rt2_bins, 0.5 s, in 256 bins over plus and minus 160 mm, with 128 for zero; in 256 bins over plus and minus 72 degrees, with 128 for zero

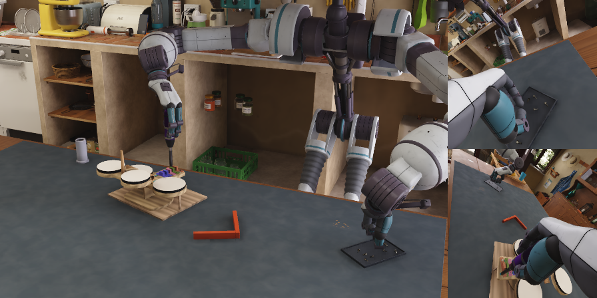R 616 -408 965, 7 0 -100, 64 77 4, 24, tips 22 36 153, 33 79 154, 9 82 154. L 731 305 789, -4 2 -100, 91 41 -3, 0, tips 24 -45 133, 27 -72 136, 9 -54 93. Base. Camera 2017 472 1547, -84 -41 -37, -44 90 0

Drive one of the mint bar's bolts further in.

0 128 128 128 128 128 162 236 128 128 128 128 128 128 128 128 128 128 128 128 128 128 128 255 128 128 128 128 128 128 128 128 128 128 128 128
